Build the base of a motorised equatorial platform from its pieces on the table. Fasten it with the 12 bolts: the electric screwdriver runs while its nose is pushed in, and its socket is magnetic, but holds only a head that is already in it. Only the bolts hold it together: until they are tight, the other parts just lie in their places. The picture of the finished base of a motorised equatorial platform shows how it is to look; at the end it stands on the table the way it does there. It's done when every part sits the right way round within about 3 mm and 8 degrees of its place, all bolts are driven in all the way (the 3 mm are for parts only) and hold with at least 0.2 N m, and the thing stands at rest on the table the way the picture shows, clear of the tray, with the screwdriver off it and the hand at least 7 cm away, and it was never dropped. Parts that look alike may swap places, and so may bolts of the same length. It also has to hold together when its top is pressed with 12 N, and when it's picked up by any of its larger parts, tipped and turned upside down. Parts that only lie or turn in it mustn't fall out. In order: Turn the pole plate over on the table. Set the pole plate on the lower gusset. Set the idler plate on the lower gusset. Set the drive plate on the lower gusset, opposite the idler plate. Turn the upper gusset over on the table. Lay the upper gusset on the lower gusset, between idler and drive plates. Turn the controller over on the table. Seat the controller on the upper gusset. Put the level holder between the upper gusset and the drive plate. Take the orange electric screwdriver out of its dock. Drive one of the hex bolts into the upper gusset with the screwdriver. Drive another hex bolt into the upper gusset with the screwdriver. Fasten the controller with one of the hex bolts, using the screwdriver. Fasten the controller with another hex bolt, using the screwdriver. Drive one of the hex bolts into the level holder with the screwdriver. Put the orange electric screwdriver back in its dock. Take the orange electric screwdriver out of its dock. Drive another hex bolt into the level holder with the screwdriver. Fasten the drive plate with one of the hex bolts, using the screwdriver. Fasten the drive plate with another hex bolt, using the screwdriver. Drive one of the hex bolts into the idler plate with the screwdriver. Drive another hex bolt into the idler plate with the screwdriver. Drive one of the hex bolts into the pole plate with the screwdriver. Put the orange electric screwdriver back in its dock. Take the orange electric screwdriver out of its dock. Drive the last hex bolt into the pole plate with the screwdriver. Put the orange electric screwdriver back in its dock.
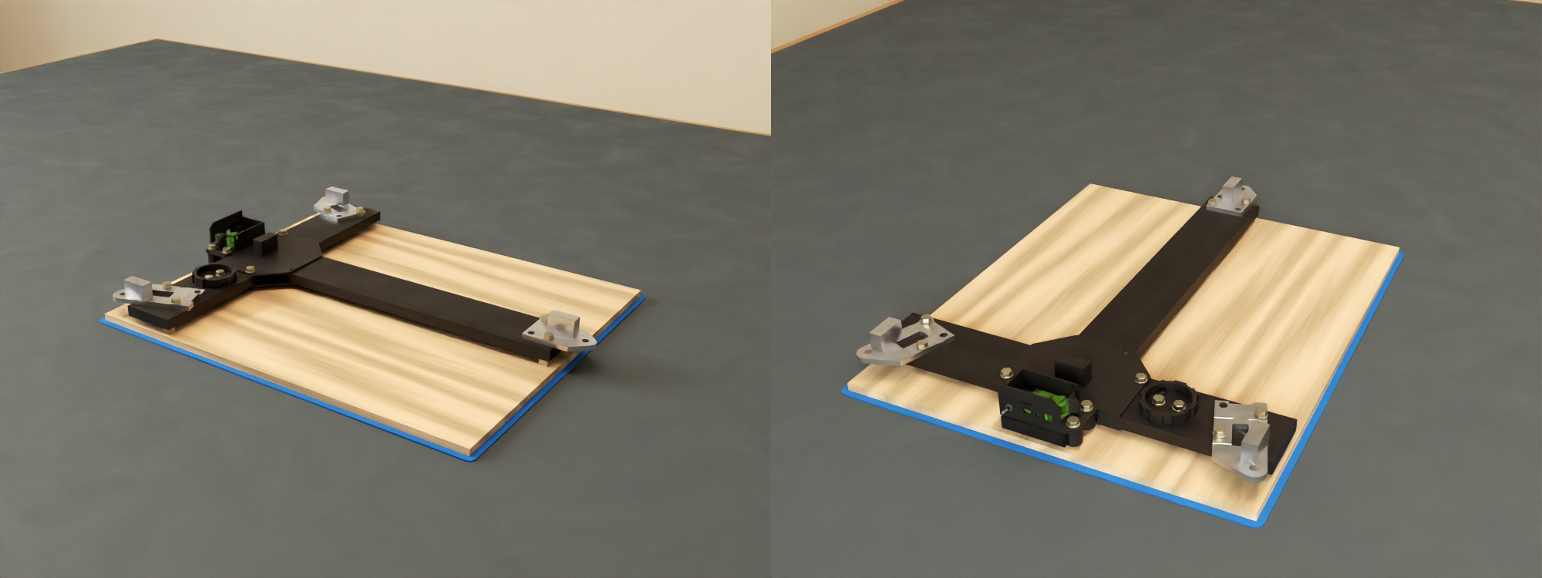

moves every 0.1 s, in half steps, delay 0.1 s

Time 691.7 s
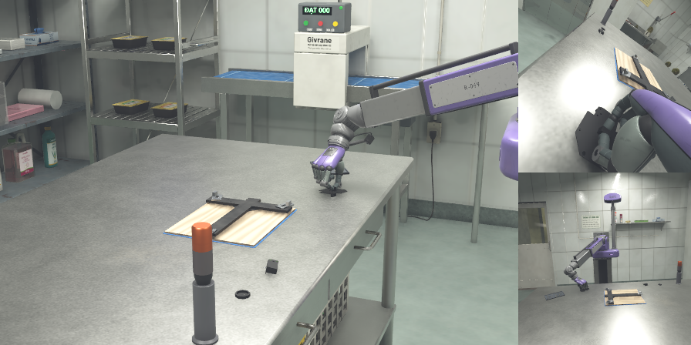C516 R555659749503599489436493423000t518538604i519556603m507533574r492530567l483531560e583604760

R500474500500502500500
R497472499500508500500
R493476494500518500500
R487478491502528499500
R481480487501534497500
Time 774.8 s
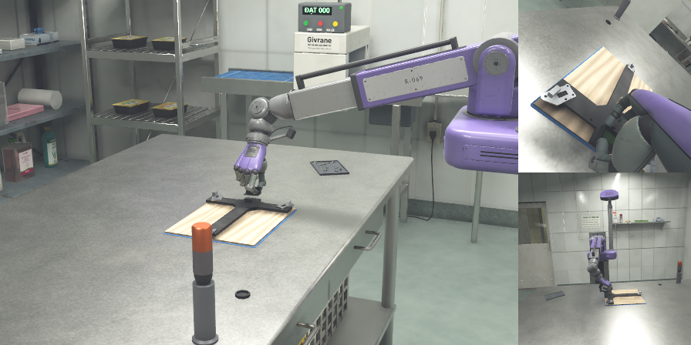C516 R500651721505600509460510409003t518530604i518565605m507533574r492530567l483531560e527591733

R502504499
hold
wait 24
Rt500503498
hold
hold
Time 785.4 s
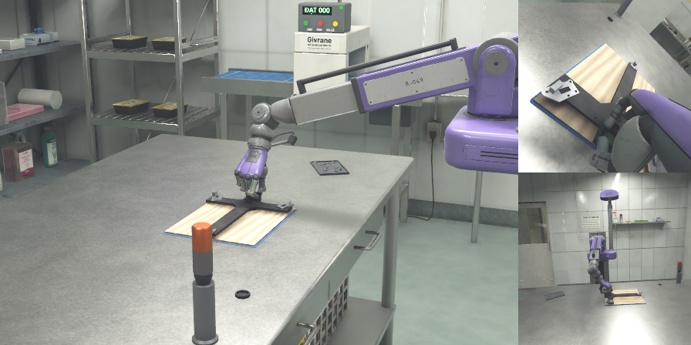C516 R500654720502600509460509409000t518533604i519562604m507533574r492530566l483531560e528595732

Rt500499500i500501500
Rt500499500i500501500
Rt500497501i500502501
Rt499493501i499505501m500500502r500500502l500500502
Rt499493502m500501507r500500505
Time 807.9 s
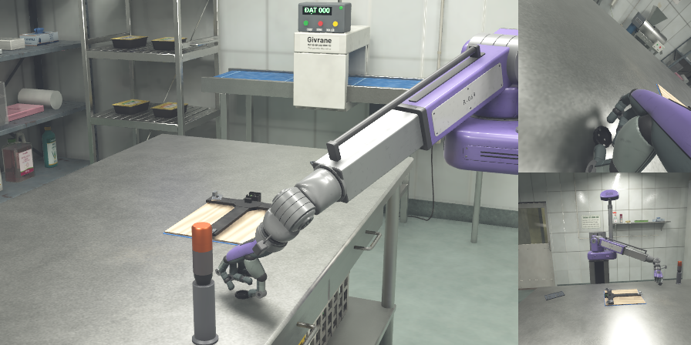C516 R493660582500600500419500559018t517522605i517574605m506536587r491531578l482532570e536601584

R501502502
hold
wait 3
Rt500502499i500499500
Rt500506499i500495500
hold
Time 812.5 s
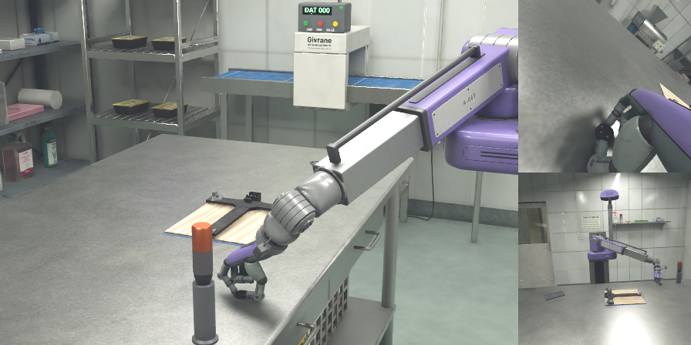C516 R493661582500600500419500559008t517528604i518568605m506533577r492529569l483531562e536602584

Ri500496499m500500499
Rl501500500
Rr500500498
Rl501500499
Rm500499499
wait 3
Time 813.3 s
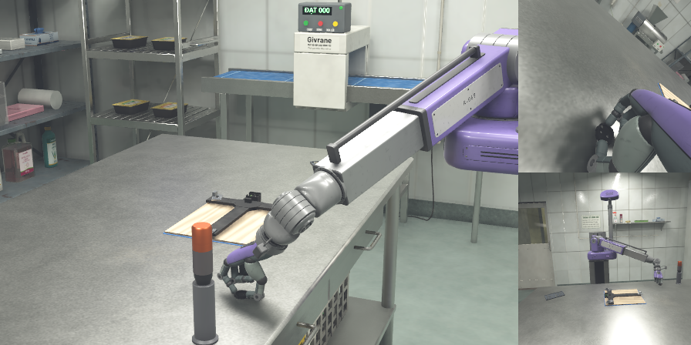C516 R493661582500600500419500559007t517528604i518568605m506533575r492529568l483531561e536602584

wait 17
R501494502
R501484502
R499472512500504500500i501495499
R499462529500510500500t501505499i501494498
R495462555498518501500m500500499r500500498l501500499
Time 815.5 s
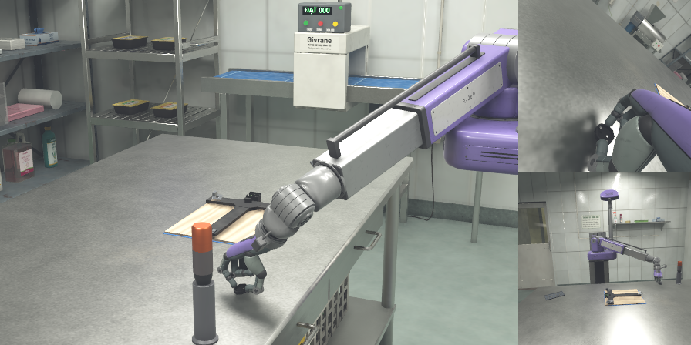C516 R493657584500600500420500561006t517528603i518567605m506533575r492529568l483531561e536600585

R493468583499524503500t500506498i501493497m500500497r500500497l501500498
R492478599501528502500t500507498i501492497r500500496
R493488607501530502500m501500497l500500498
R495494606501530502500t500507497
R494496605501530502500m500500498
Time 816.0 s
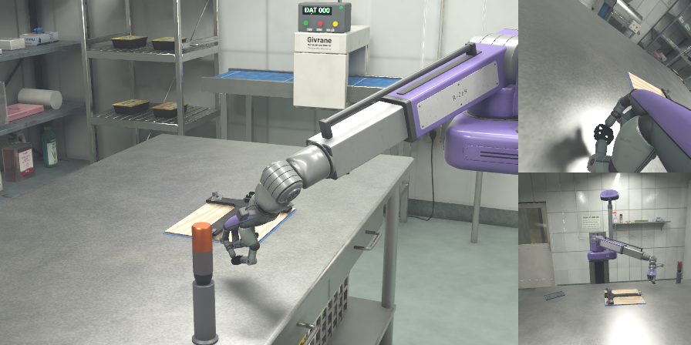C516 R491651607498600499437500578006t518528604i518566605m507533572r492529564l483531558e533594600

R493496605501530502500
R492496608503530501500
R492494610503532501500r500500499l501501499
R492494608501532502500
R492494608501530502500
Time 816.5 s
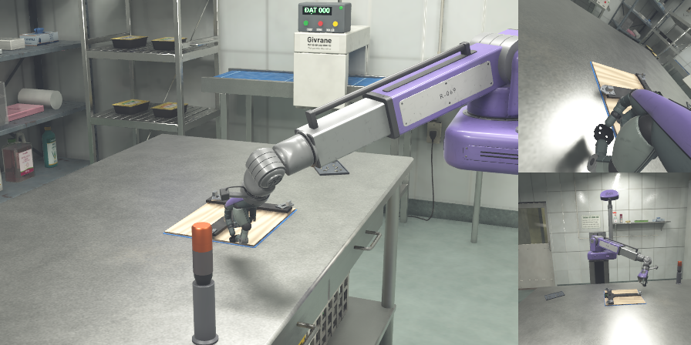C516 R488650636497600500462499592006t518528604i518566606m507533570r492529564l483531557e527593620

R492496608503530501500
R492498610503530501500
R493498607503530501500
R493494607503530501500
R493490605501530502500
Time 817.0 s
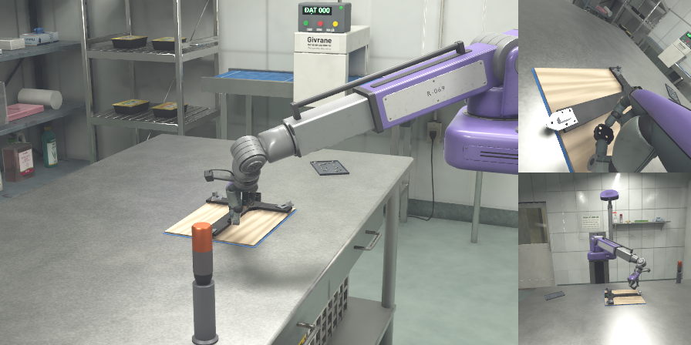C516 R486649665496600502489498599006t518528604i518566606m507533570r492529564l483531557e519593641

R493488607501530502500i502492496
R496490608503530501500
R493490607503530501500
R490490604503530501500
R489494603504530503500
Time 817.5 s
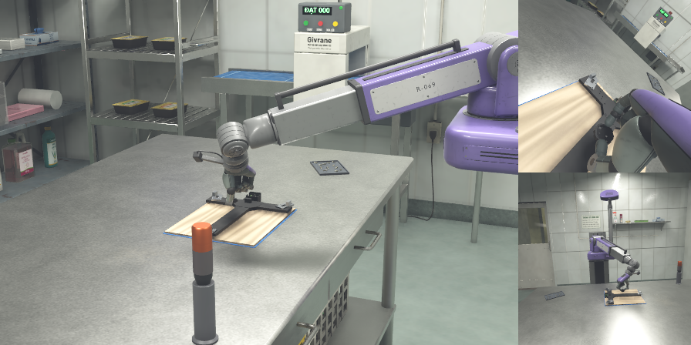C516 R484647694496600503517497599006t518528604i518566606m507533570r492529563l483531557e511591663

R490500604503530501500
R493510596503528501500
R496524575503522501500
R500530551503516501500
R500530524
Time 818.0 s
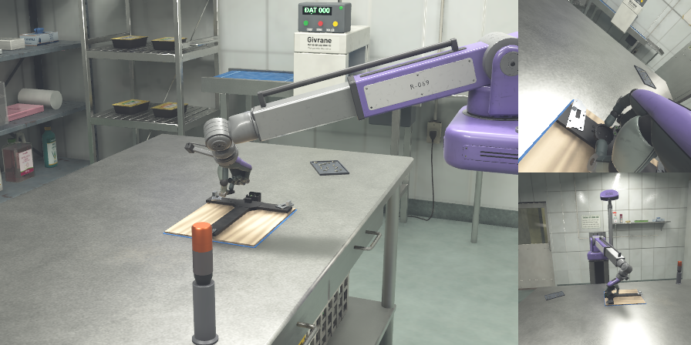C516 R481650717496600506540496592006t518528604i518566606m507533570r492529564l483531557e501594685

R501522506
hold
hold
R503498501
hold
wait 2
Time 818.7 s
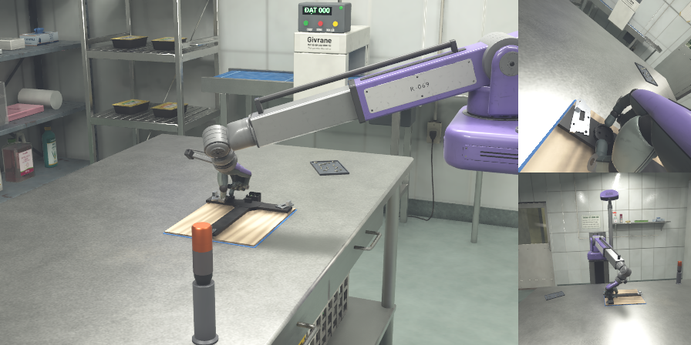C516 R481654719496600507542496591006t518528604i518566606m507533570r492529563l483531557e499599687

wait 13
Rt500507498
hold
hold
hold
hold
Rt501507497
hold
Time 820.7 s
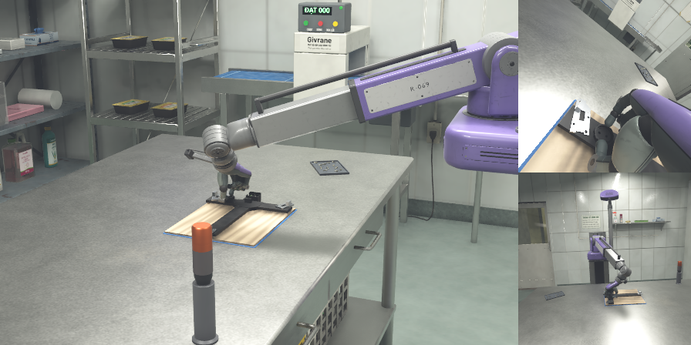C516 R481654719496600507542496591006t517528605i519566605m507533570r492529563l483531557e499599687

hold
hold
hold
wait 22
R500498500498500496500
R498498496498498490500
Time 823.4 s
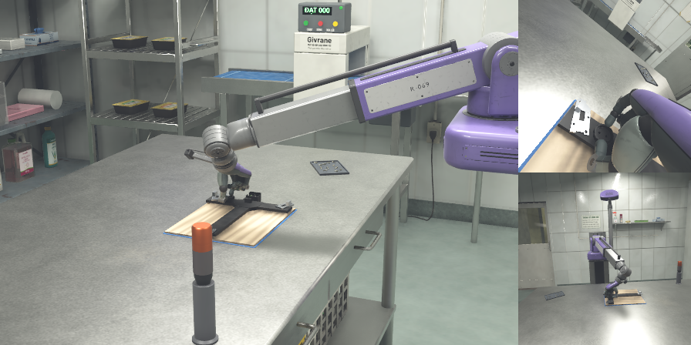C516 R481654719496600507542496591006t518528605i519566605m507533570r492529563l483531557e499599687

R498500496498498490500i500493497
R502502499
R504502503
R504502503
R504502503
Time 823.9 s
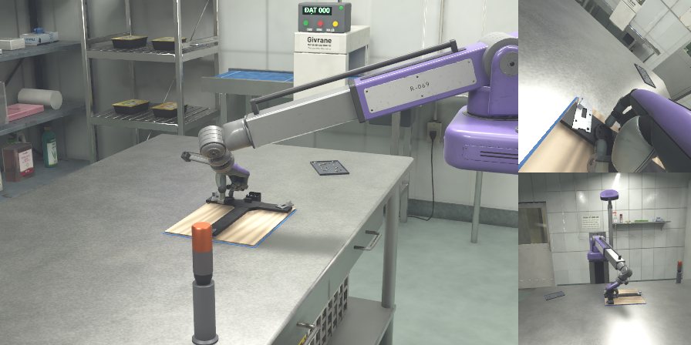C516 R481655719502600505541494591006t518528605i518566605m507533570r492529563l483531557e497599687

hold
R504502503
R504504503
R503504501
hold
hold
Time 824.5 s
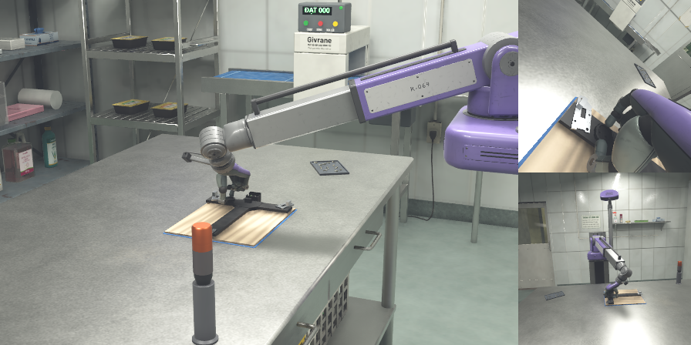C516 R481655719502600505541494591006t518528604i518566605m507533570r492529563l483531557e497600687

R500502500
Rt500507497
hold
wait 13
Rt499507497
hold
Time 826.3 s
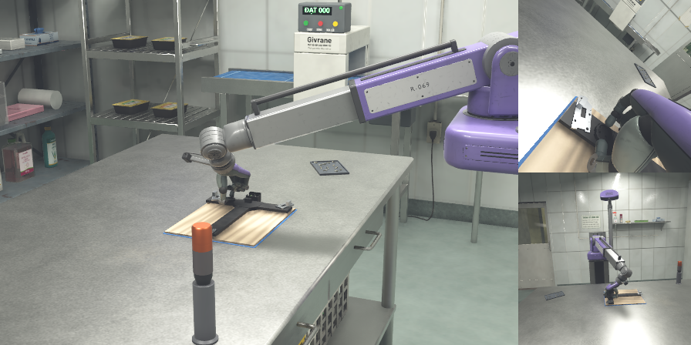C516 R482655719502600505541494591006t518528604i518566605m507533570r492529563l483531557e497600687

hold
hold
Rt500507497
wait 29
Ri502492496
hold
hold
Ri501492497
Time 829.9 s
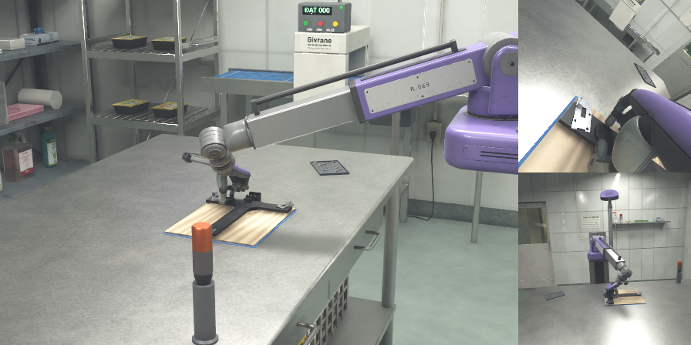C516 R482655719502600505541494591006t518528604i518567605m507533570r492529563l483531557e497600687

hold
hold
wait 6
Rt500504499i501496499
Rt500501500i500501500
Rt500499500
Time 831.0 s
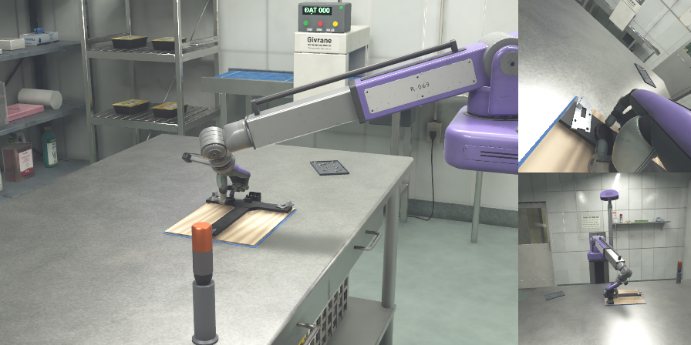C516 R482655719502600505541494591006t517529604i518567605m507533570r492529563l483531557e497600687

hold
Rt500498500i500501500
Rt500498500i500502501
Rt499495500i499506500m500500501r500500501l500500501
Rt499494501i498508501m500501508r499501505l499500502
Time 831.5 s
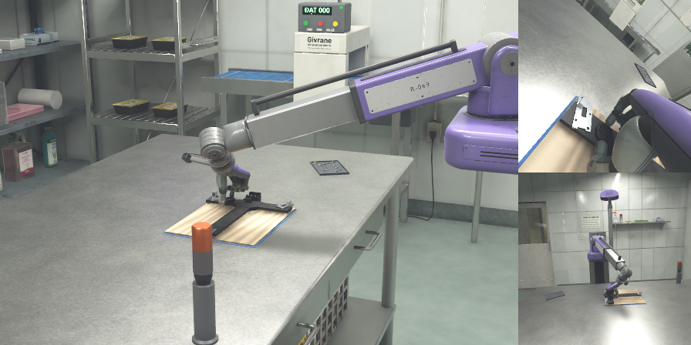C516 R481656719502600505541494591009t517527604i518568604m507533570r492529564l483531557e497600687

Ri499508501m500501511r499500506l499500507
Ri500502500m500502511l500500507
Rm500503508r500501504l500499507
Ri500498500m500502505r500501503l500501507
R503492501m500502503r500501503l500502504
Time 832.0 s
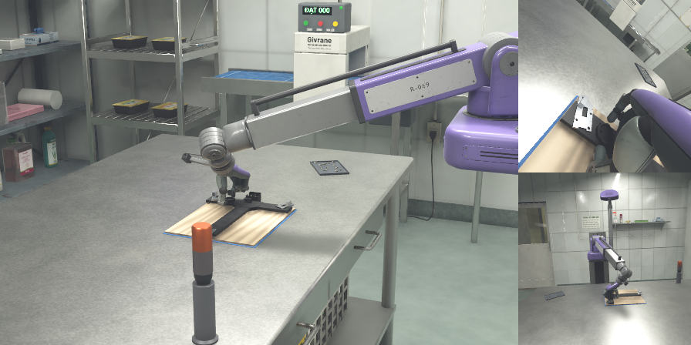C516 R481656719502600505541495591019t516521605i517575605m507535584r492530572l482531565e497600687

R503484501r500501503l500502504
R503476501m499501501r500501503
R502468499r500501503l500500503
R502472499m500500501
R503486501
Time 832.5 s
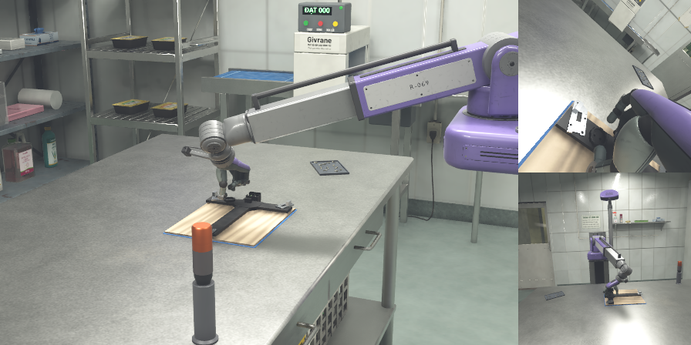C516 R481651719502600505541495591019t516521605i517574605m506537586r492532577l482532570e497596687

hold
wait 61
Rt500500501i500502502m500500501
Rt501495507i499509510m499505510r499501508l500501502
Rt502485514i502519514m498522528r498511527l498506516
Rt498475514i503524510m498553534r496541542l494527532
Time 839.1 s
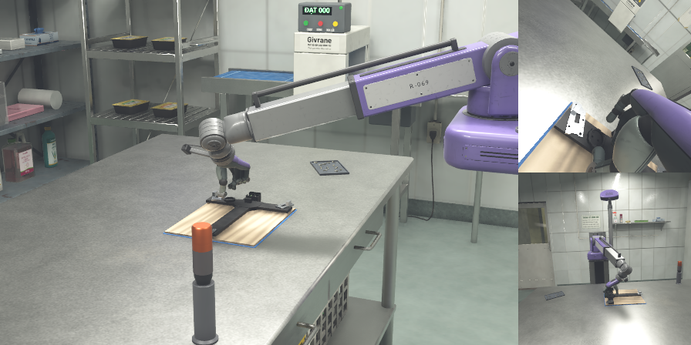C516 R481650719502600505541495591027t517518610i516581613m506539594r491532583l481533572e497595687

Rt498477509i505518504m499559524r498567532l491553529
Rt498484503m500544508r499555514l490559511
Ri502504499m500522499r498530500l495539498
Rr499511498l500519494
Ri500501500r499506499l501507497
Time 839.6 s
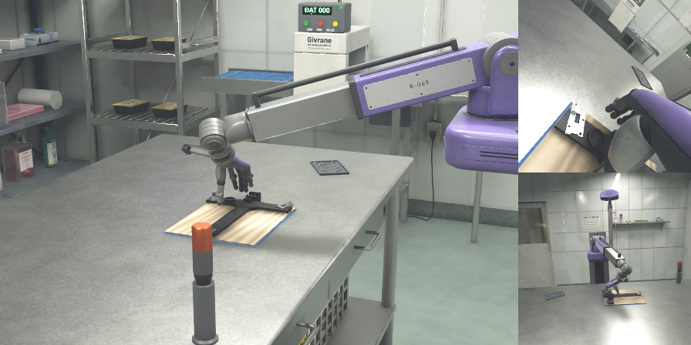C516 R481650719502600505541495591093t516491622i521603619m504604623r488599621l471596601e497595687

Rr500505499l501504498
Rr500503499
hold
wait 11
R503496501t500502500i500499500m500498500r500498500l500499500
R502484495m500499500r500496500l500498501
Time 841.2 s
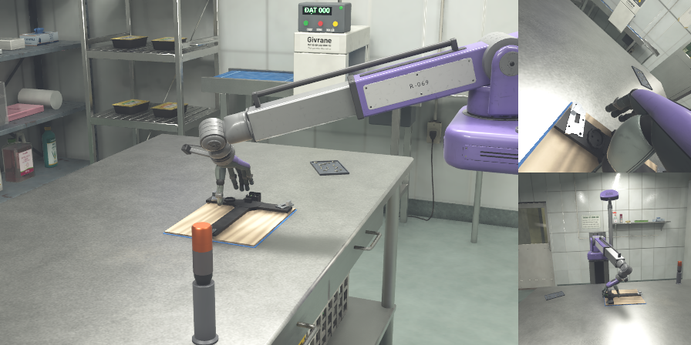C516 R481650719502600505541495591093t515491622i521604619m504605623r487605619l472601599e497595687

R505472487500496500500t500511502i500495502m500496501r500497500
R509472473502488499500t500524502i500489503m500493501
R512478461502478499500t501534500i500484504m500490501
R514482447503470496500t501524498m500491500
R517484434504464494500t499480498i500508498m500504499
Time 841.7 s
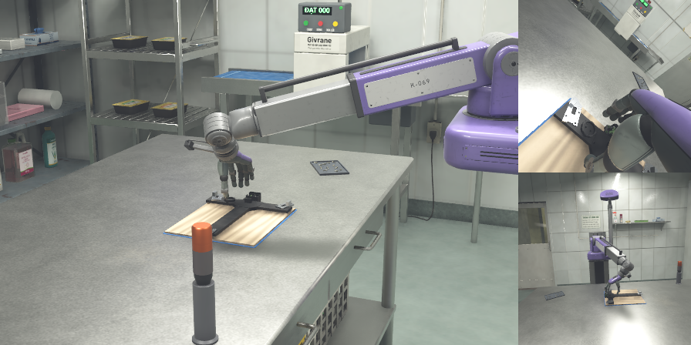C516 R483644712502600506530493595058t516519624i521590623m504596624r488602619l472599599e501590681

R518486430505462491500
R517490432506462493500
R515492433506464493500m500502500
R516492435506464490500
R516494435506464490500
